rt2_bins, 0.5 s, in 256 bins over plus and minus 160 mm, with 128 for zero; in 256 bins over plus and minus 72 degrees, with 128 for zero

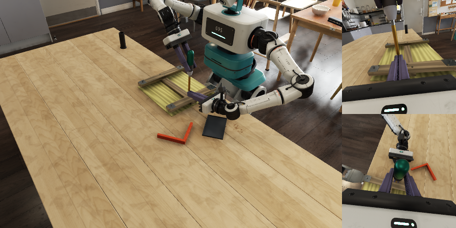R 440 117 233, -7 63 -77, 99 11 0, 32. L 440 124 85, 7 -98 -17, -100 -7 0, 2. Base. Camera 1138 889 839, -46 -61 -65, -80 60 -1

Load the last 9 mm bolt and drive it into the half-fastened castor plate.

0 128 128 126 128 128 128 255 128 127 127 115 127 128 255 128 128 128
